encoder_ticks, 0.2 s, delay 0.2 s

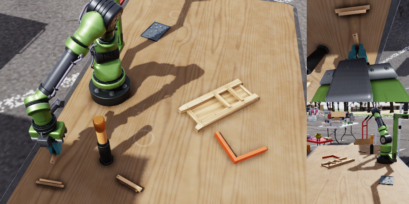R joints 53 31 -55 119 20 56 -64, -57 -355 66, 0 -1 -100, -99 -17 0, 10. Camera 374 -795 888, -16 65 -74, 97 24 1
2651,2401,1418,3397,2278,2681,1323,10

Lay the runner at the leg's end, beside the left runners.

2525,2268,1312,3331,2054,2850,1394,7
